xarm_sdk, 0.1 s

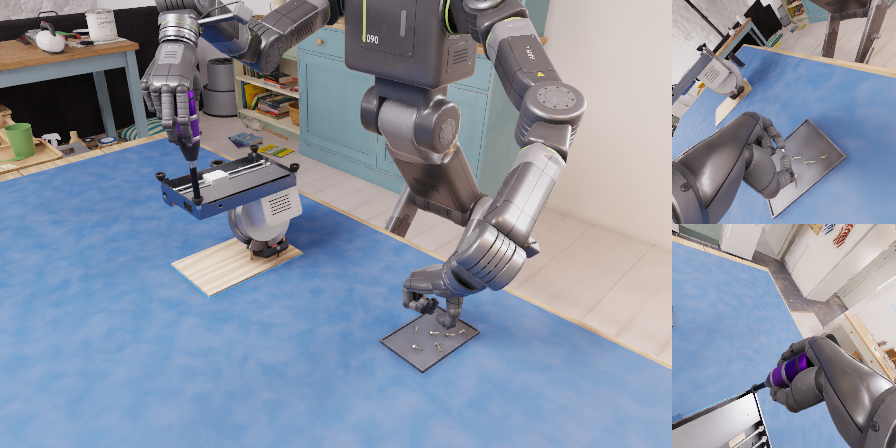R 636 70 321, 0 3 -100, 76 65 2, 28, tips 17 27 124, 24 70 125, 5 70 125, -10 43 56, -22 42 51. L 432 436 35, -1 -3 -100, 25 97 -3, 4, tips 18 -33 106, 18 -60 108, 7 -44 74, -10 -40 66, -22 -39 59. Base. Camera 1058 834 621, -62 -62 -49, -71 70 0
right.set_servo_cartesian([636.0, 70.0, 321.3, 179.1, -1.1, 130.6])
right.set_gripper_position(250)
right.move_thumb(17.1, 26.7, 124.4)
right.move_index(23.5, 70.4, 124.7)
right.move_middle(5.4, 69.7, 124.5)
right.move_ring(-10.3, 43.0, 55.9)
right.move_little(-21.7, 42.2, 51.2)
left.set_servo_cartesian([432.3, 436.5, 35.0, -178.2, -0.1, 165.5])
left.set_gripper_position(33)
left.move_thumb(17.6, -33.3, 106.5)
left.move_index(18.0, -60.5, 108.2)
left.move_middle(6.6, -43.6, 74.1)
left.move_ring(-9.9, -40.0, 66.0)
left.move_little(-21.5, -38.9, 59.4)
base.move(0.0, 0.0, 0.0)

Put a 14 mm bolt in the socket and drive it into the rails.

right.set_servo_cartesian([636.8, 69.9, 337.6, 178.9, -1.0, 130.5])
right.set_gripper_position(119)
right.move_thumb(19.1, 59.6, 111.4)
right.move_index(21.0, 54.4, 120.1)
right.move_middle(5.5, 54.1, 118.3)
right.move_ring(-10.8, 43.3, 56.3)
right.move_little(-21.3, 42.2, 51.3)
left.set_servo_cartesian([432.5, 436.7, 34.7, -178.2, -0.1, 165.5])
left.set_gripper_position(28)
left.move_thumb(17.6, -33.5, 106.9)
left.move_index(18.0, -60.3, 108.1)
left.move_middle(6.6, -43.7, 74.2)
left.move_ring(-9.9, -39.9, 66.1)
left.move_little(-21.1, -39.7, 58.9)
base.move(0.0, -0.2, 0.0)
